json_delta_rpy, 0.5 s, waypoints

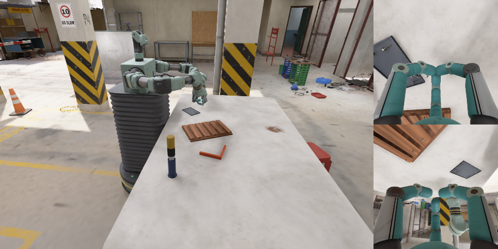R 503 -92 196, 17 54 -82, -69 66 29, 14, tips 0 -15 133, 12 7 133, -13 7 133. L 486 197 42, 2 -2 -100, 64 76 -1, 0, tips 0 8 131, 7 -4 131, -7 -4 131. Base. Camera 585 -1430 702, -13 88 -47, 99 14 0

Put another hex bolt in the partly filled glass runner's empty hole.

{"right": {"position": {"x": 2.8, "y": 9.8, "z": -3.7}, "index": {"index_x": -0.3, "index_y": 0.2, "index_z": -0.5}, "middle": {"middle_x": 0.0, "middle_y": -0.1, "middle_z": 0.1}}, "left": {"position": {"x": 23.6, "y": -127.1, "z": 18.9}, "rotation": {"roll": -24.1, "pitch": 16.9, "yaw": 8.5}, "thumb": {"thumb_x": 0.0, "thumb_y": -1.0, "thumb_z": -0.6}, "index": {"index_x": -2.7, "index_y": 1.3, "index_z": -1.6}, "middle": {"middle_x": 2.9, "middle_y": 1.1, "middle_z": -1.7}}, "base": {"forward": 0.0, "left": -0.1, "turn_left": 0.0}}
